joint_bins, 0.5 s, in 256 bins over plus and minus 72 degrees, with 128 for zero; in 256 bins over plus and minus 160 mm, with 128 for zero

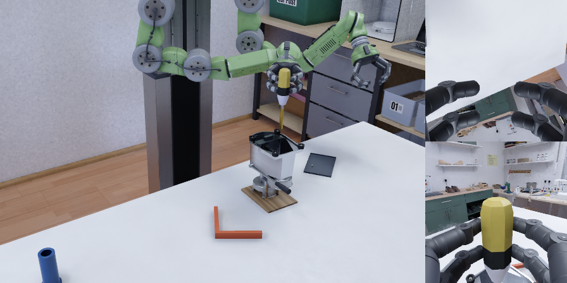R joints -55 -12 79 37 -45 -124 -150, 515 -12 1123, 72 -70 -6, -70 -72 0, 26, tips 18 -20 145, 18 22 146, -18 22 146, -18 -20 145. L joints 44 2 38 97 87 -133 -101, 523 419 1039, 68 -17 -71, 49 83 27, 34, tips 18 25 131, 18 -25 130, -18 -25 131, -18 25 131. Torso joints 710. Base. Camera 1478 -949 1597, -73 51 -45, 57 82 1

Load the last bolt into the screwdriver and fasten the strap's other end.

128 128 130 128 128 128 126 23 128 128 128 128 128 128 128 128 128 128 128 128 128 128 128 128 128 128 128 68 128 128 128 128 128 128 128 128 128 128 128 128 128 128 128 128
